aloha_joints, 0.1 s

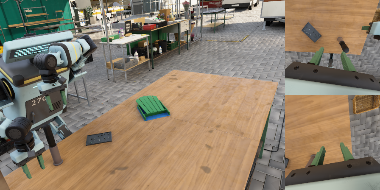R joints 139 55 -121 102 -81 74 42, 511 -329 882, 0 0 -100, 1 -100 0, 49. L joints 151 -7 -99 75 -56 87 69, 433 -115 1073, -1 0 -100, -17 -99 0, 56. Torso joints 382. Base. Camera 1299 -569 1484, -56 72 -41, 81 58 -9
[2.629, -0.125, -1.727, 1.304, -0.977, 1.519, 1.201, 0.51, 2.428, 0.952, -2.115, 1.776, -1.415, 1.290, 0.741, 0.44, 0.382, 0.000, 0.000, 0.000]

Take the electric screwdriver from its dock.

[2.629, -0.122, -1.727, 1.307, -0.977, 1.518, 1.201, 0.51, 2.428, 0.950, -2.115, 1.777, -1.415, 1.291, 0.742, 0.44, 0.382, -0.013, -0.028, 0.000]
